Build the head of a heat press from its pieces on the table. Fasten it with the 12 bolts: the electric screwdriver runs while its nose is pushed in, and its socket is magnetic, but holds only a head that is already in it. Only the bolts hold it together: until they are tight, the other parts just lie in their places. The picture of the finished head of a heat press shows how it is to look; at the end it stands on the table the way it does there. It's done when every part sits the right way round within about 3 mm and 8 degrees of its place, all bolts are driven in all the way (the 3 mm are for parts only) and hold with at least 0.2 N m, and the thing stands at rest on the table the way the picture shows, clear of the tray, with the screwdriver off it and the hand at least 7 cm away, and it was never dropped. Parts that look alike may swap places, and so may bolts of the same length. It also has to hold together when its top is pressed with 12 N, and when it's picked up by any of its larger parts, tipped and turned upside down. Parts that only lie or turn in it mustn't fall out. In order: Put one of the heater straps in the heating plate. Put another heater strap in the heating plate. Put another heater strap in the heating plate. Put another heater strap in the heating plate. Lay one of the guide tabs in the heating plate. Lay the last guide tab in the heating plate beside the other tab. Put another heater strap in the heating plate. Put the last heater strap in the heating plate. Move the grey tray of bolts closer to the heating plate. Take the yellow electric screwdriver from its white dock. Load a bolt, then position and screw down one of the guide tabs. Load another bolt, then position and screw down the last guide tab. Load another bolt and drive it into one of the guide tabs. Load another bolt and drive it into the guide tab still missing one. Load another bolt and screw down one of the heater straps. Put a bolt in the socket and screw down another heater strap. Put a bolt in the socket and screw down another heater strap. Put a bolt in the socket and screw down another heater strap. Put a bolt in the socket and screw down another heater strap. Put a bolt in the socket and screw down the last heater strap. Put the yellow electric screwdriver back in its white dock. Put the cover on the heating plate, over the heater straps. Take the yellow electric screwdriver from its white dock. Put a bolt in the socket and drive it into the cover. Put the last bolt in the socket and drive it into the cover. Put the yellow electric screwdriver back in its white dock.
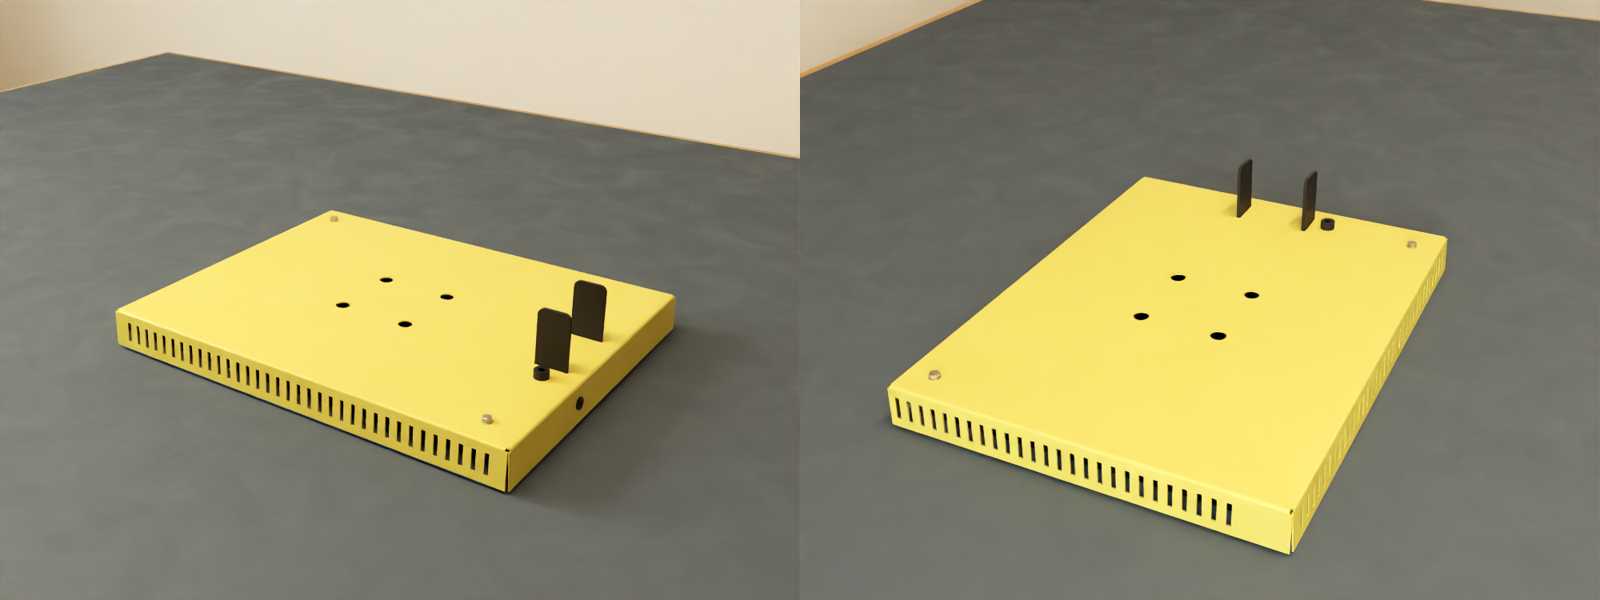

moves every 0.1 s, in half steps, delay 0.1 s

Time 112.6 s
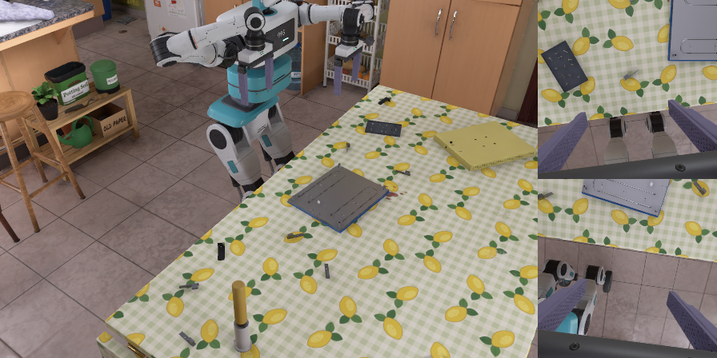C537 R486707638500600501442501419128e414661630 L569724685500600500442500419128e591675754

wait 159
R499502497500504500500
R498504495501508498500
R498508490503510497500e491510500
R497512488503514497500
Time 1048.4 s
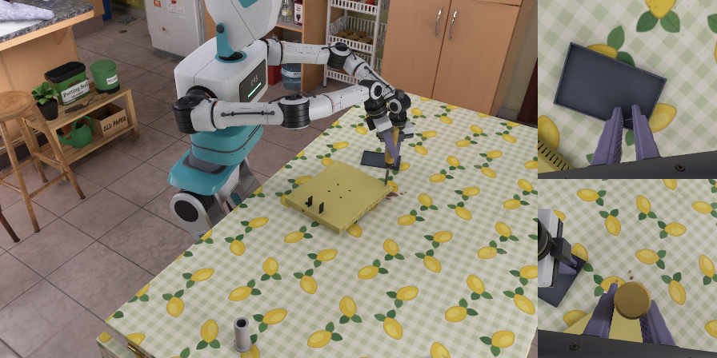C537 R602746605540592503507500400031e514677558 L612787645500600500598500522015e561696695

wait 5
R500500500
R500496500
R500494500
R497494503
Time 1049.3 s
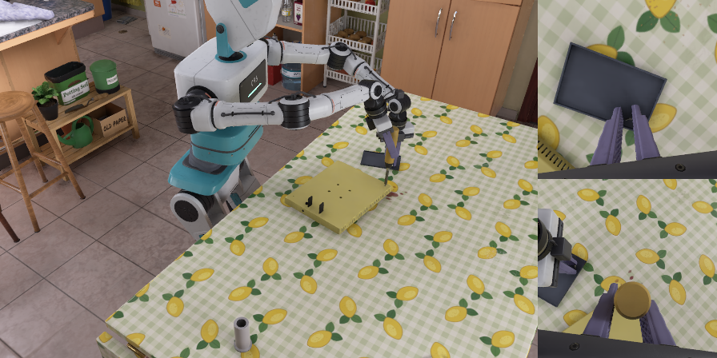C537 R602746605539592503507501400031e514677558 L612787645500600500598500522015e561696695

R494498504
R497504501
R501504498
R500502500
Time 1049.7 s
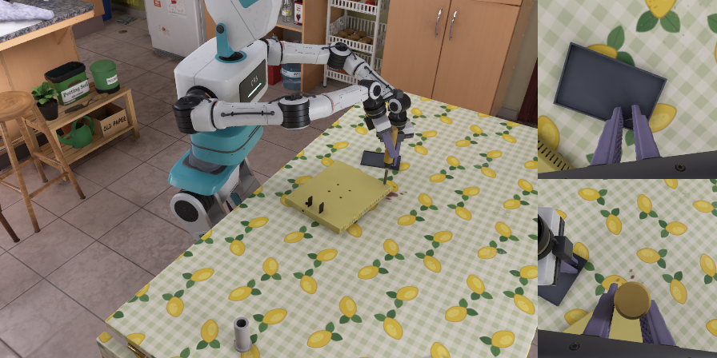C537 R601746605539592504507501400031e514677557 L612787645500600500598500522015e561696695

hold
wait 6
R501498498
hold
R499502497
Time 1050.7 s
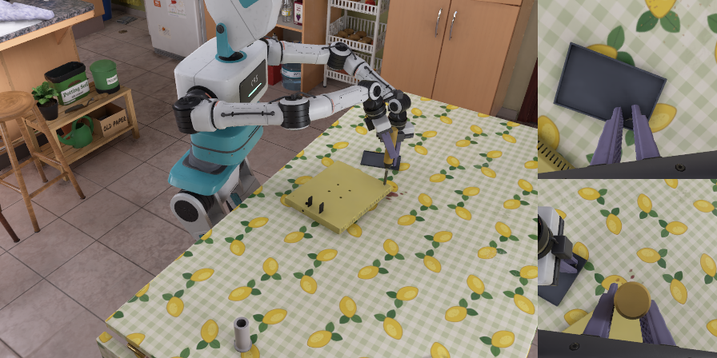C537 R601746605539592504507501400031e514677557 L612787645500600500598500522015e561696695

R499504497
hold
R500500500
hold
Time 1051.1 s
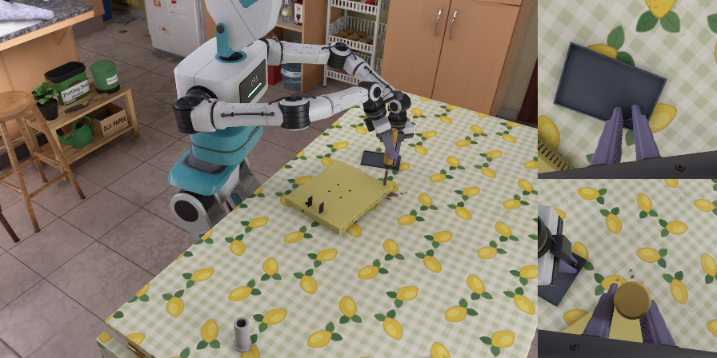C537 R601747605539592504507501400031e514678557 L612787645500600500598500522015e561696695

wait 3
L500502500500500500485
R498502499
R498504499
R500508500
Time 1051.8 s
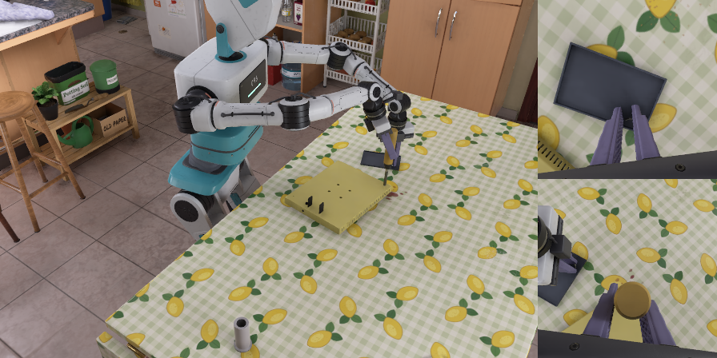C537 R601747605540592504507501400031e514678557 L612787645500600500598500522015e561696695

R500512500
R500514500
hold
R500512500
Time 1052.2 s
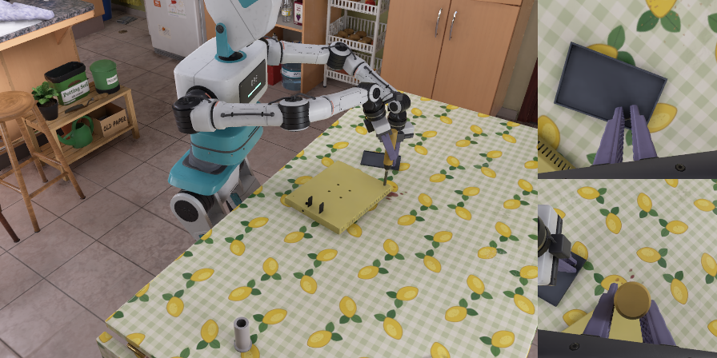C537 R601748605540592504507501400031e514678557 L612787645500600500598500521011e561696695

hold
hold
hold
L500496500
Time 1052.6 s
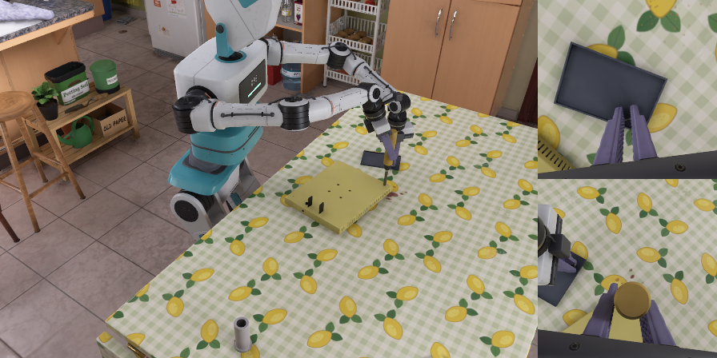C537 R601748605540592504507501400031e514678557 L612787645500600500598500522011e561696695

L499486502
R501510498 L499484508500498500500
L496494518
R501512498 L496508518
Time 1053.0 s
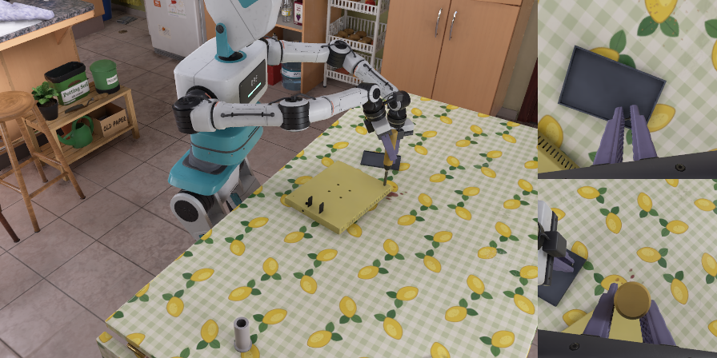C537 R601748605540592504507501400031e514678557 L612785646501600500597499522011e561695697

L499518508500500500514
L499518502500500500505
hold
hold
